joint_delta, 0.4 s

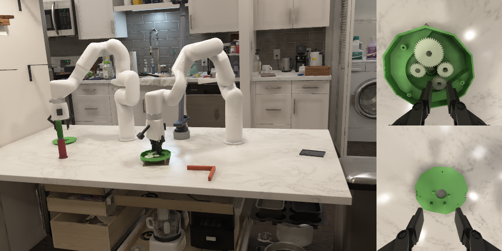R joints -33 -4 -40 144 -6 39 79, 176 -706 103, -2 -2 -100, -55 84 -1, 58. L joints 69 18 -24 126 11 38 6, 399 -9 63, 0 1 -100, -51 -86 -1, 27. Camera 2055 645 603, -93 -27 -24, -27 96 -5

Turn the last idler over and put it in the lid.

R500500500500500500500499 L497506503497504497497490
